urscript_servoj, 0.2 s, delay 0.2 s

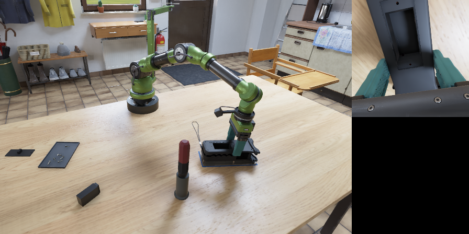R joints 26 59 -7 49 -25 91 -78, 494 -281 66, -9 -1 -100, -35 94 2, 73. Camera 453 -982 584, -22 83 -52, 96 28 3
servoj([0.4489, 1.0350, -0.1144, 0.8498, -0.4282, 1.5893, -1.3588])
rq_move(57)

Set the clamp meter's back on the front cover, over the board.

servoj([0.4485, 1.0395, -0.1140, 0.8451, -0.4279, 1.5885, -1.3570])
rq_move(85)
